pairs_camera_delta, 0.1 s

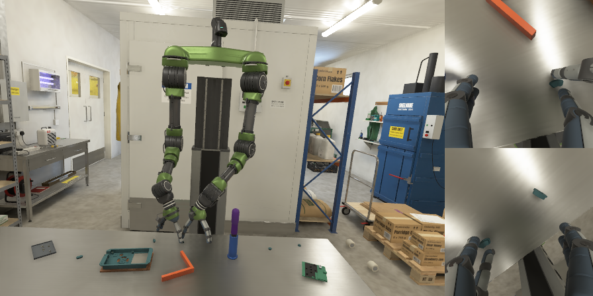R -263 430 1203, -11 95 29, -82 -26 51, 126, tips 0 -75 146, 12 74 147, -12 74 147. L -131 440 1173, -6 98 -18, -92 1 38, 126, tips 0 75 145, 12 -74 147, -12 -74 147. Base. Camera 1433, 6 -98 -17

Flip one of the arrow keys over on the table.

R: position x=+1 y=+6 z=+5 rotation rx=-0.1 ry=+0.0 rz=+0.0 thumb thumb_x=+0 thumb_y=+0 thumb_z=+0 index index_x=+0 index_y=+0 index_z=+0 middle middle_x=+0 middle_y=+0 middle_z=+0 | L: position x=+0 y=+6 z=-5 rotation rx=+0.0 ry=+0.0 rz=-0.1 | base forward=+0 left=+0 turn_left=+0.0
